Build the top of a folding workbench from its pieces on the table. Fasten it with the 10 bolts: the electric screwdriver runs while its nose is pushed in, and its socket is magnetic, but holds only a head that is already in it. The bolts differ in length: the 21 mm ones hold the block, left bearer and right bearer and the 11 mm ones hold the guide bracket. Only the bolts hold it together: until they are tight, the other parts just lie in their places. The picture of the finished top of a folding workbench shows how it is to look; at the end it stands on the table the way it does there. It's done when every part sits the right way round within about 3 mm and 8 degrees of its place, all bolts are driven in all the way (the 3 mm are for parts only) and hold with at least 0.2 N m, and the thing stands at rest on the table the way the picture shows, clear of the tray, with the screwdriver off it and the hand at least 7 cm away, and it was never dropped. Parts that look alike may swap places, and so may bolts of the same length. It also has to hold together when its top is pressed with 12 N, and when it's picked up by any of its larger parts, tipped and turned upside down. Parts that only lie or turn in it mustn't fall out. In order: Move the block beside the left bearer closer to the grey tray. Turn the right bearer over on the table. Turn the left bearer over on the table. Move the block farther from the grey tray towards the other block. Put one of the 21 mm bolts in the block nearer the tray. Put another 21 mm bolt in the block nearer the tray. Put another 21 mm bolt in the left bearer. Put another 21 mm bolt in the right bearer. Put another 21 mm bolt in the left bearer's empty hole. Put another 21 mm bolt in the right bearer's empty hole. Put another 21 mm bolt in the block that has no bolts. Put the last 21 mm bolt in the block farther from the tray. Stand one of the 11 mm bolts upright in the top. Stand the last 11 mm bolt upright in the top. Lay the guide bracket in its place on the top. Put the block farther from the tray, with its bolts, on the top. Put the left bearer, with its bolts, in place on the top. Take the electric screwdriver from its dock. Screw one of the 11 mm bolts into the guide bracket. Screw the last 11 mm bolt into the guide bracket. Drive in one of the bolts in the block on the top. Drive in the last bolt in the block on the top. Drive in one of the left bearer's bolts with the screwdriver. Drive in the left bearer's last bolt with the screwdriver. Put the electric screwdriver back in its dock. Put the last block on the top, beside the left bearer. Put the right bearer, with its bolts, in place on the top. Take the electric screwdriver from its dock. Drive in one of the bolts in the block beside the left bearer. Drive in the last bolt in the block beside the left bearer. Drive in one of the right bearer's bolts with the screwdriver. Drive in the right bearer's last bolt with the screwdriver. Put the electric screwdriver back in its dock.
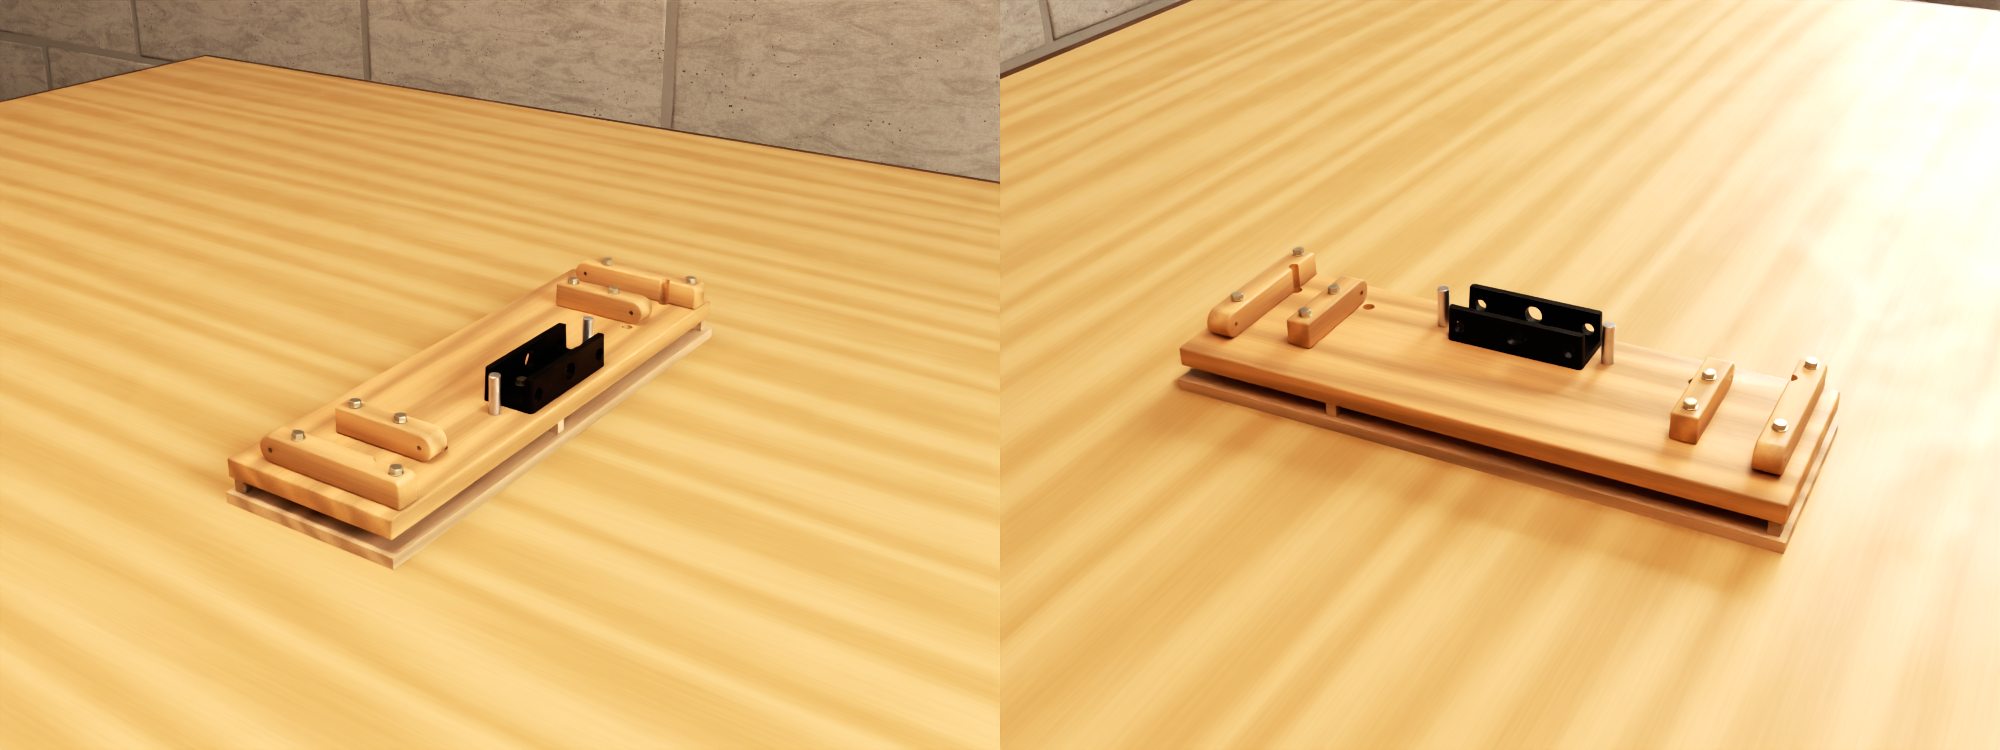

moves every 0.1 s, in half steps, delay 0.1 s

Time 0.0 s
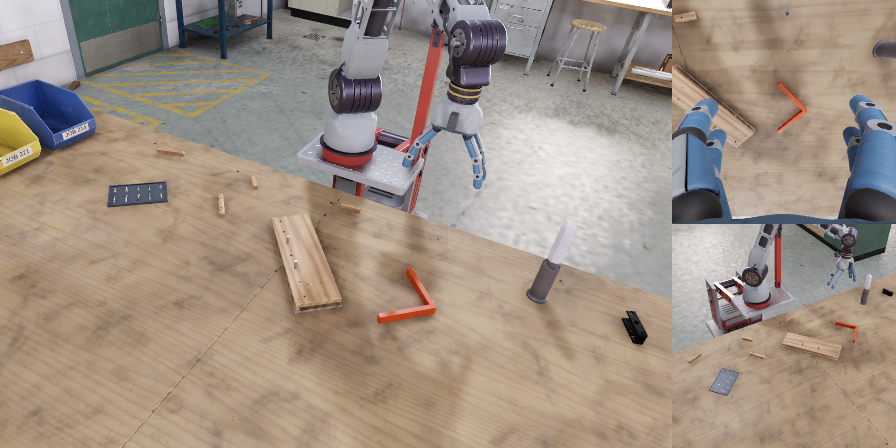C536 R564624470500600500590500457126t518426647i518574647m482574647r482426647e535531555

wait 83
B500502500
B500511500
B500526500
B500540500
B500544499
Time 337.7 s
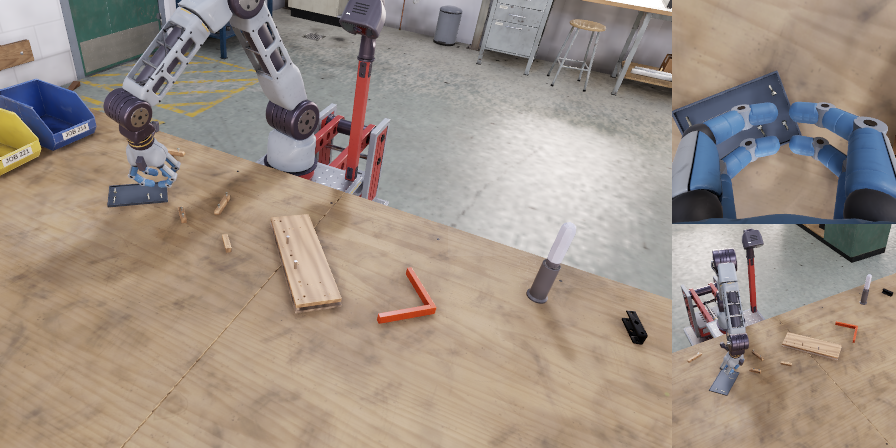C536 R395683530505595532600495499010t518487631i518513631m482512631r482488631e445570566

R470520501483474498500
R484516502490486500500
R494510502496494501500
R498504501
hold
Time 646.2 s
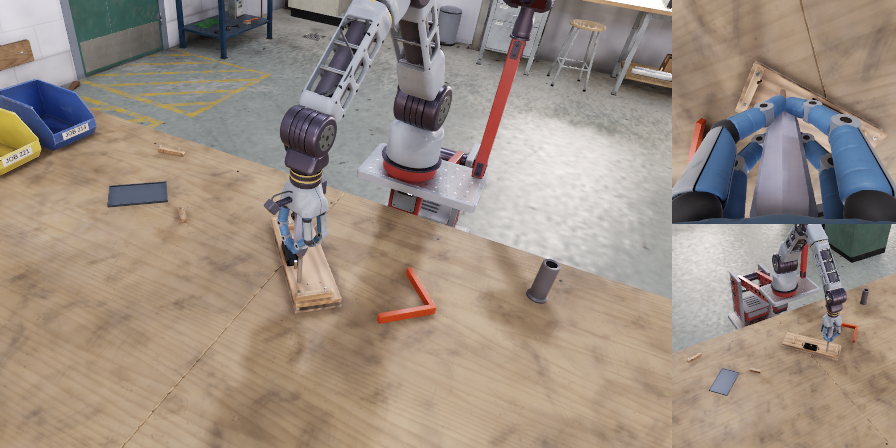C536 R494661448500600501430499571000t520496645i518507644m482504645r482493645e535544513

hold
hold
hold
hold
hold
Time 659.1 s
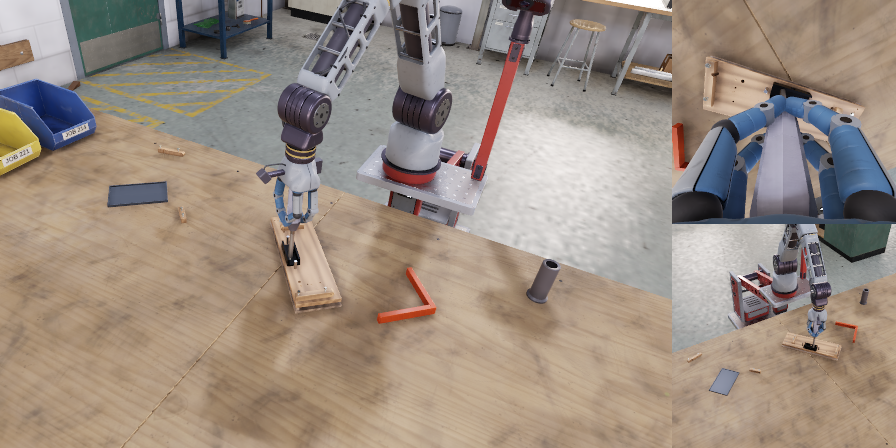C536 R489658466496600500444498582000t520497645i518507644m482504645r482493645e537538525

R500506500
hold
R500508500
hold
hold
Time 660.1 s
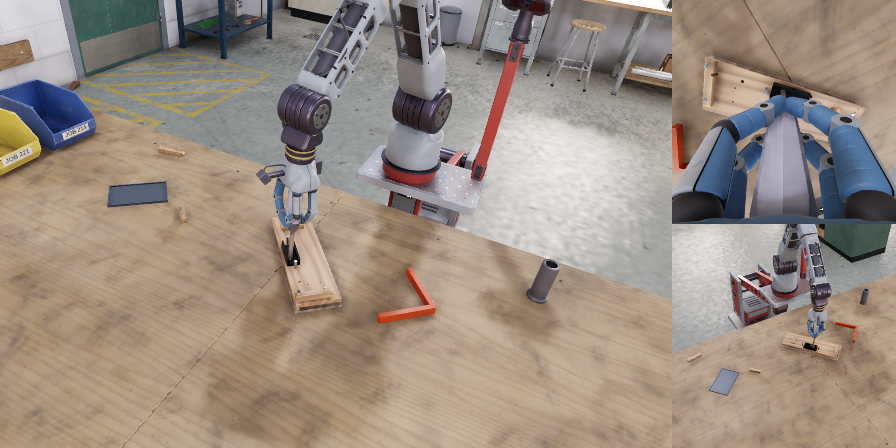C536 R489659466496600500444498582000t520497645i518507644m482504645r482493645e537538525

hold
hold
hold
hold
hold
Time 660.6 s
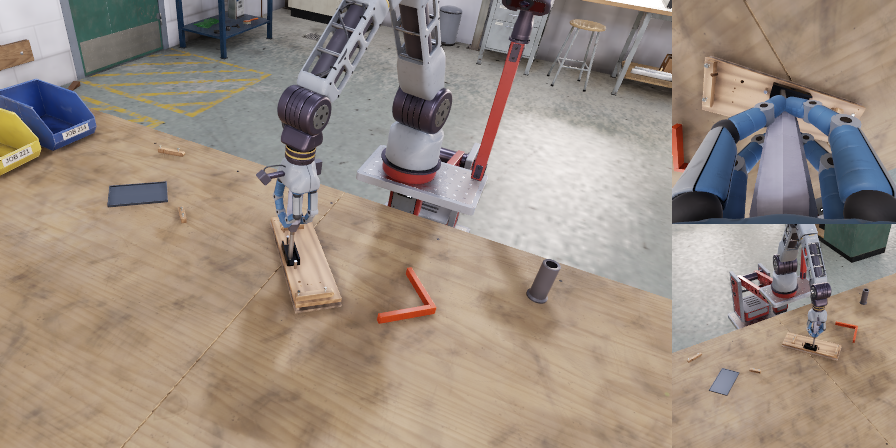C536 R489659466496600500443498582000t520497645i518507644m482504645r482493645e536538525

R501508502
hold
hold
R500506500
hold
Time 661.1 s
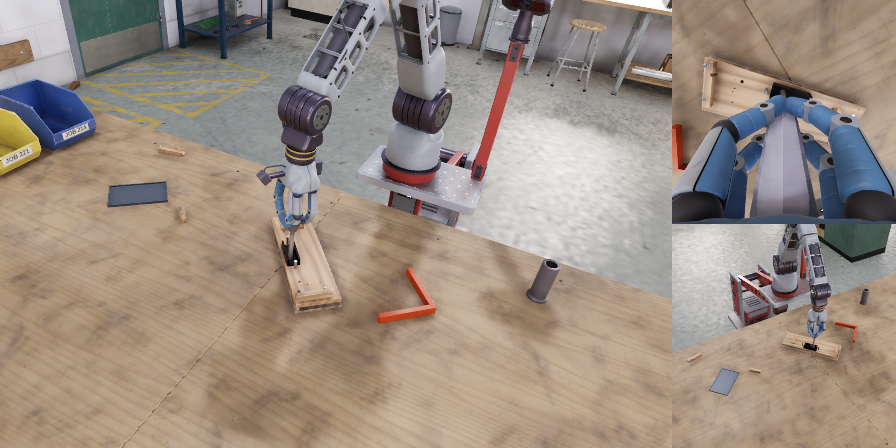C536 R489659466496600500443498582000t520497645i518507644m482504645r482493645e537538525

hold
R500508500
hold
hold
hold
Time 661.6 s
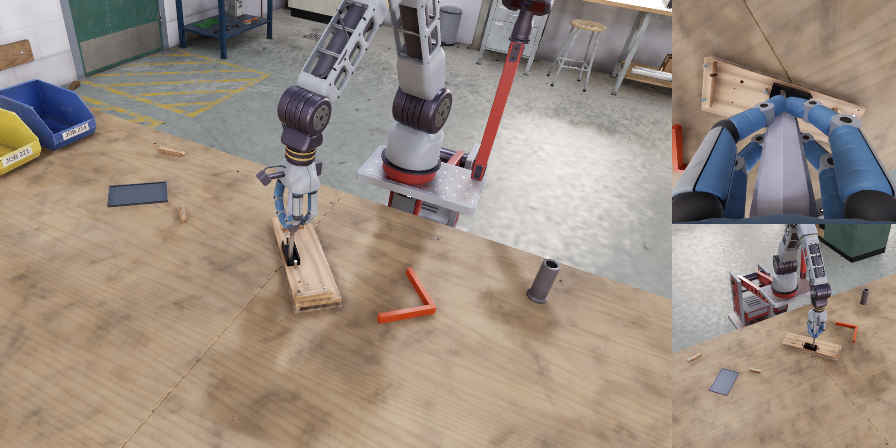C536 R489660466496600500443498582000t520497645i518507644m482504645r482493645e536538524

hold
hold
hold
R500508500
hold
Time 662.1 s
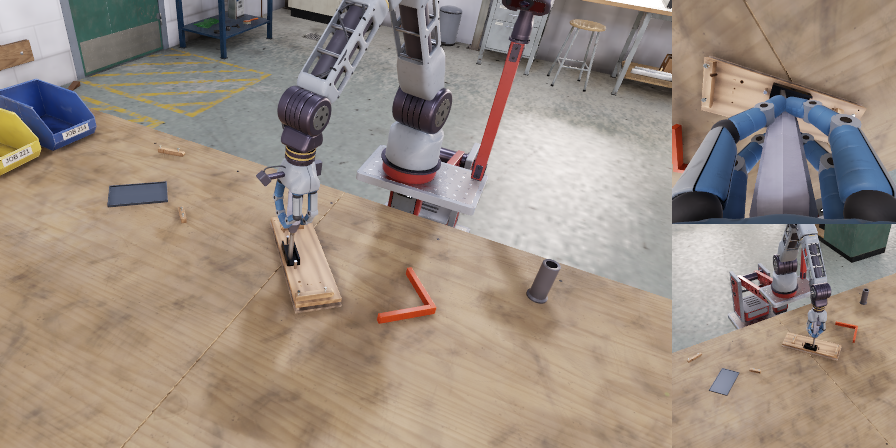C536 R489660466496600500443498582000t520497645i518507644m482504645r482493645e536538524

hold
hold
hold
hold
R501508502
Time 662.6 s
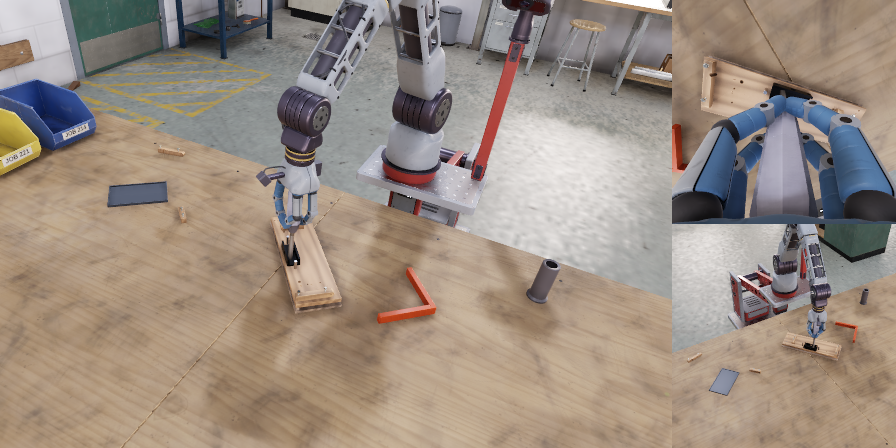C536 R488660466496600500443498582000t520497645i518507644m482504645r482493645e536538524

hold
hold
hold
hold
hold
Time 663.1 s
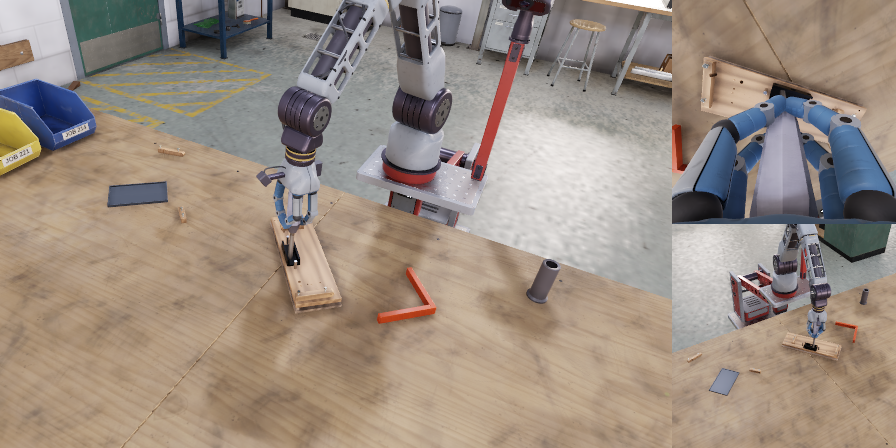C536 R489660466496600500443498582000t520497645i518507644m482504645r482493645e536538524

hold
hold
hold
hold
hold
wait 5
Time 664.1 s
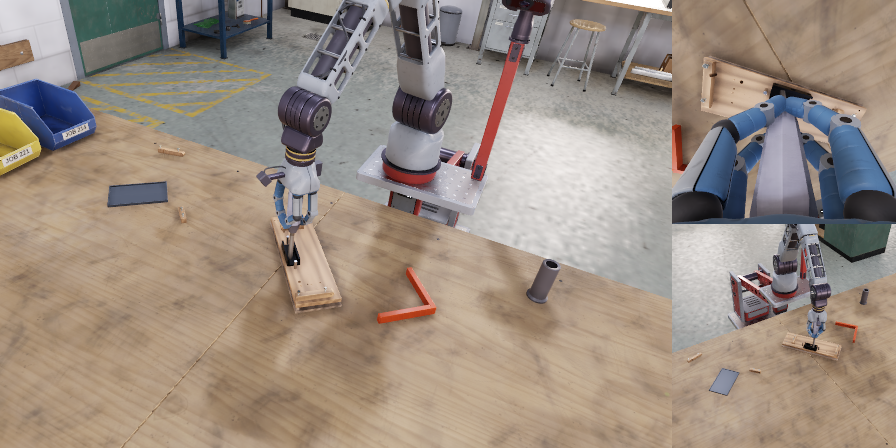C536 R489660466496600500443498582000t520497645i518507644m482504645r482493645e536538524

hold
hold
hold
hold
hold
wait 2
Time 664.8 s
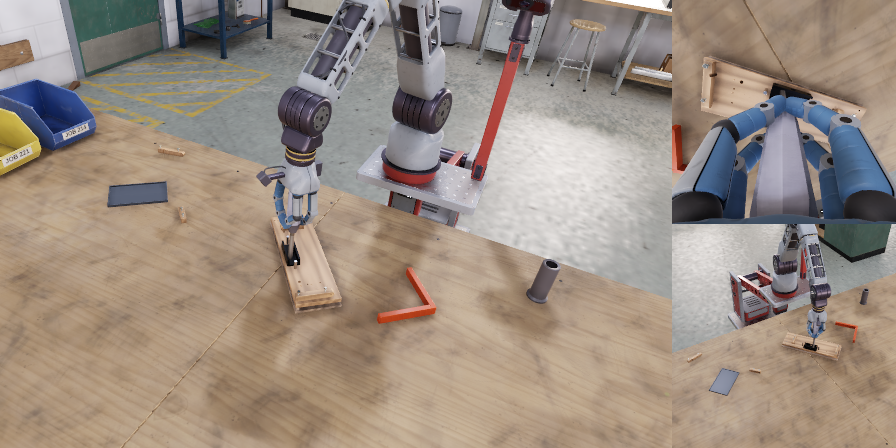C536 R489660466496600500443498582000t520497645i518507644m482504645r482493645e536538524

hold
hold
hold
hold
R502506499503500500500
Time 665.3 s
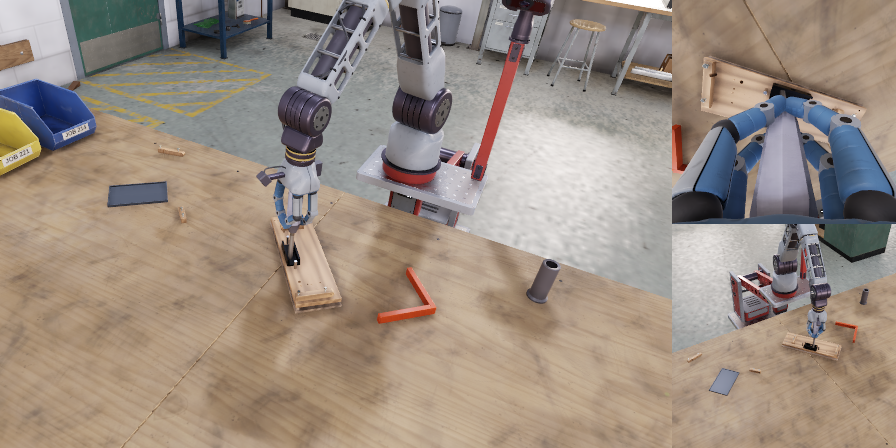C536 R489660466496600500443498582000t520497645i518507644m482504645r482493645e536538524

R504502492507500502500
R508500484515500503500
R510500477522500505500
R512504470529500508500
R513506464536500510500
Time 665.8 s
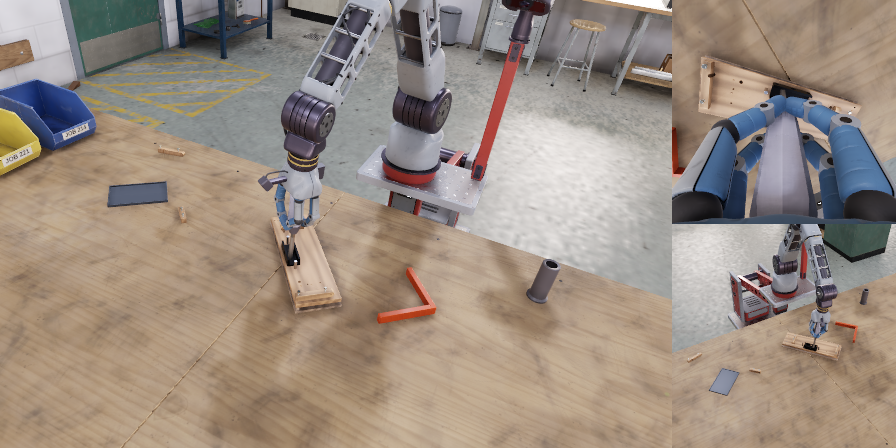C536 R489659463493599510443488582000t520497645i518507645m482504645r482493645e537541520

R512508460539500510500
R512510460537502511500
R513508464533502510500
R509502475523500507500
R501490489
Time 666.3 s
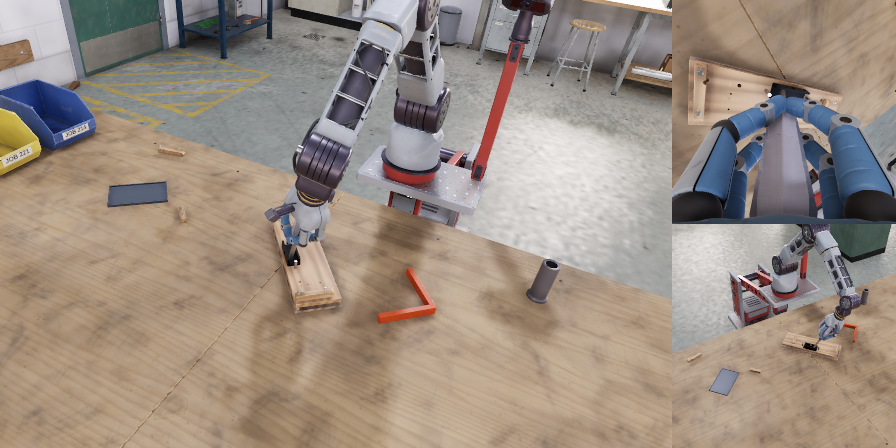C536 R492661454485590540446458574000t520497645i518507645m482504645r482493645e537553501

R498474504496500498500
R494468515486500496500
R490476526485502494500
R485486535484506492500
R477482554479510489500
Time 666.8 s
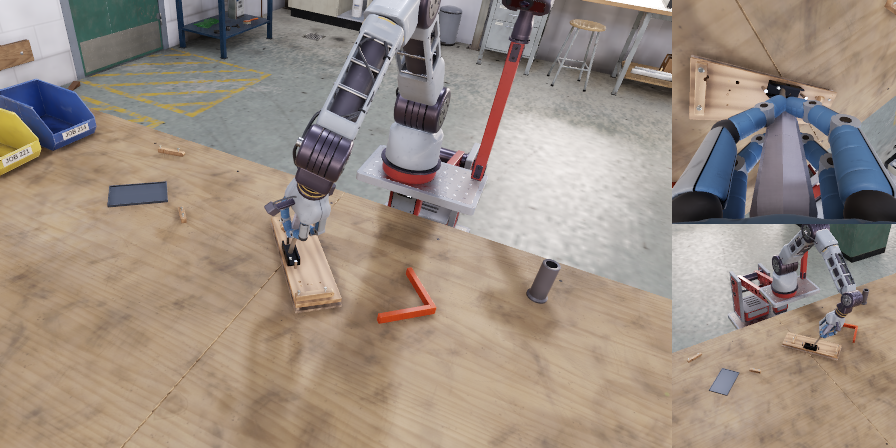C536 R491656456486592538446461575000t520497645i518507645m482504645r482493645e537550504

R470476575473514486500
R463474595466516483500
R464476605465518485500
R470480608470520491500
R479488599476522496500
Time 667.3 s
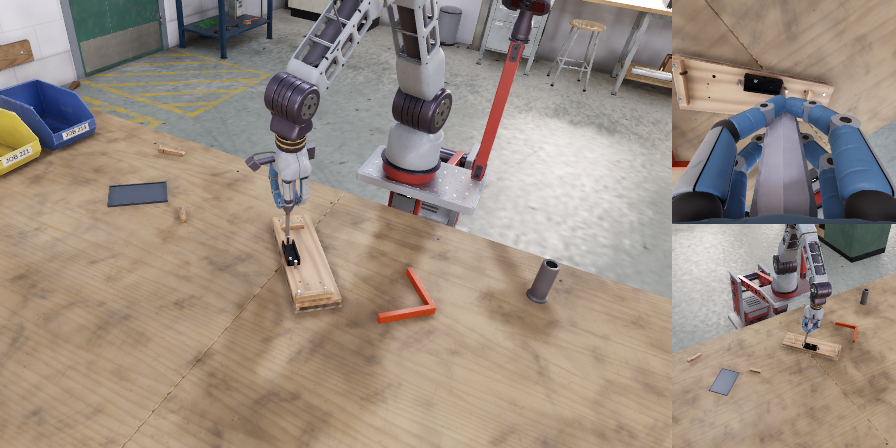C536 R484652476501599514453488588000t520497644i518507645m482504645r482493645e535537527

R486496592486522501500
R491506581494522505500
R495510565498518504500
R496510547500514503500
R497508525502508503500
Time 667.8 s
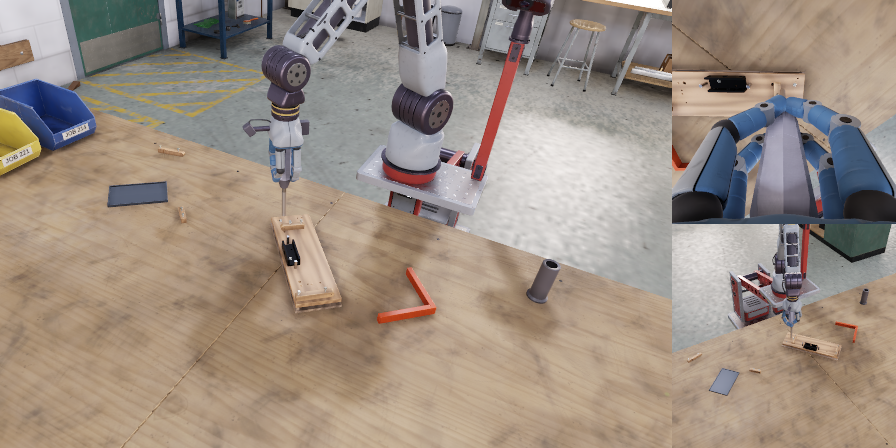C536 R481652498501600500471500596000t520497644i518507645m482504645r482493645e539531544

R499504511
hold
hold
hold
hold
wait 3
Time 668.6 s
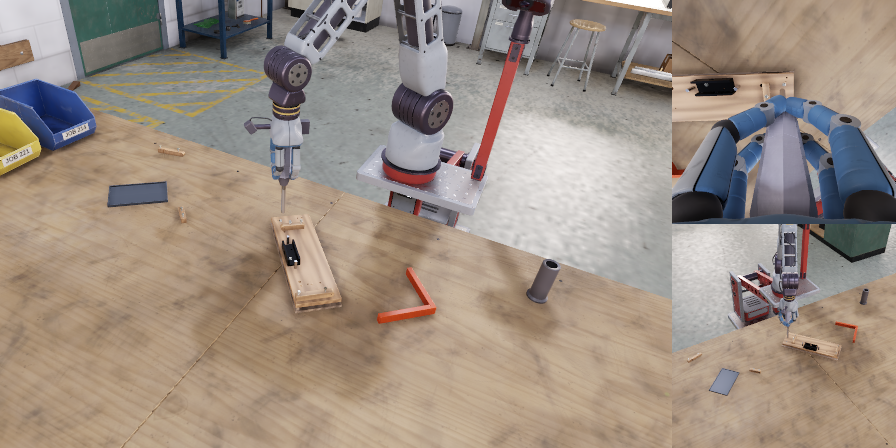C536 R481653502500600501474499597000t520497644i518507645m482504645r482493645e539531545

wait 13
R498504501
R495510504
R495516504
R497522502
R497520500
R497512500
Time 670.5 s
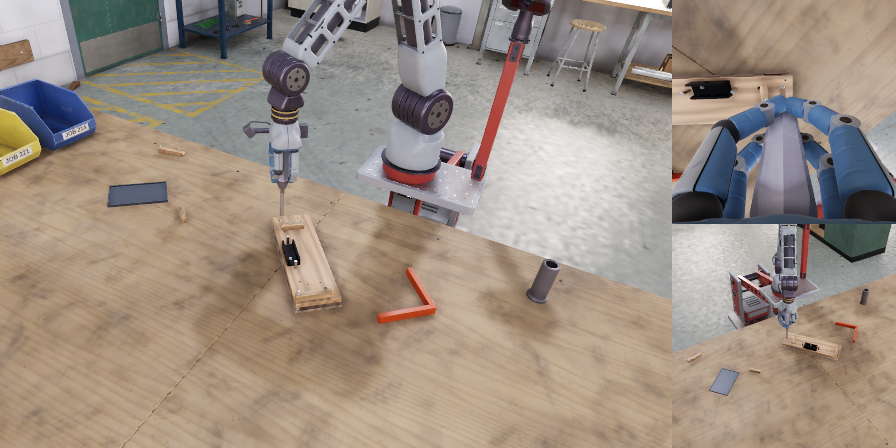C536 R480657503500600501474499597000t520497644i518507645m482504645r482493645e537532544

R497504500
hold
hold
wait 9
R500500500
R499506498
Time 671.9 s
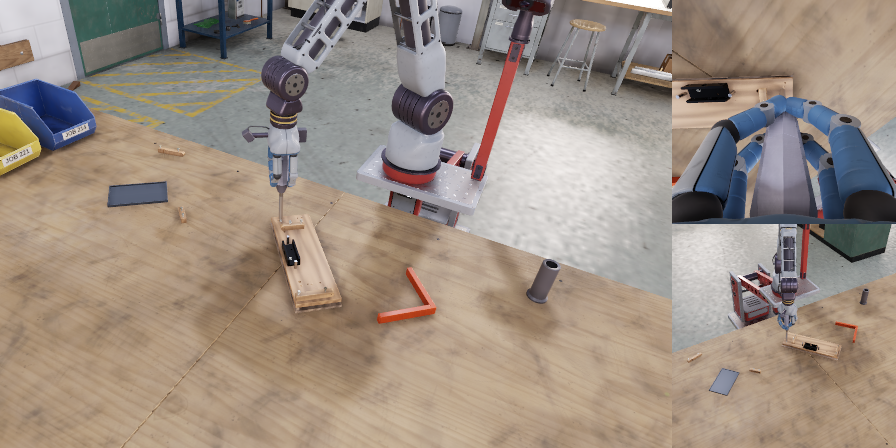C536 R479659503500600501474499597000t521497644i518507645m482504645r482493645e536532543

R499514498e500516497
R500516500
hold
R502504503
hold
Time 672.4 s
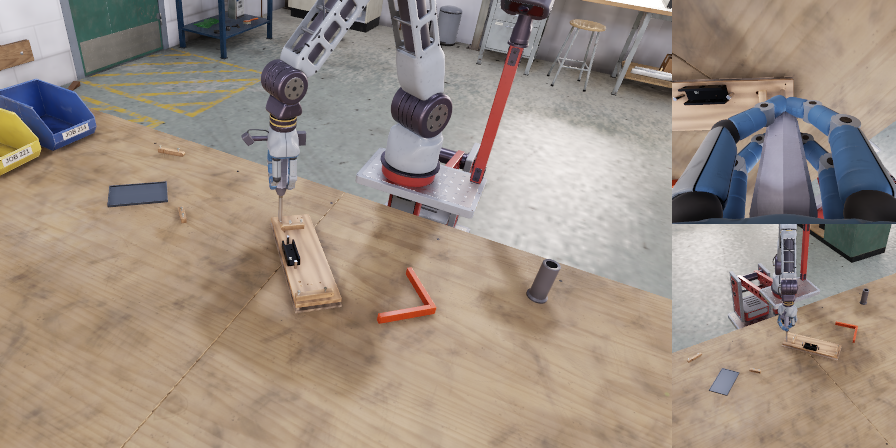C536 R479660502500600501474499597000t521497644i518507645m482504645r482493645e536534543

hold
hold
hold
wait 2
R500506500
hold
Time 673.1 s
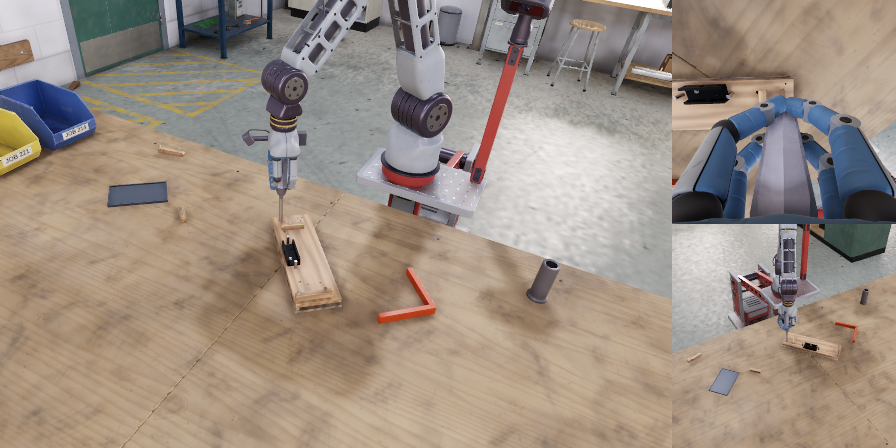C536 R479661502500600501474499597000t521497644i518507644m482503645r482493645e536534543

hold
hold
hold
hold
hold
